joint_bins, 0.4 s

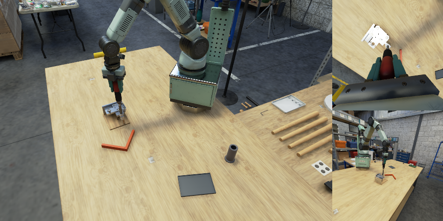R joints 43 27 -1 115 -1 40 -55, 307 -327 237, -2 -1 -100, -20 98 0, 31. Camera 1030 166 841, -71 -24 -66, -32 95 1

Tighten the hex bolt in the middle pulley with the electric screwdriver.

128 128 128 128 128 128 128 0
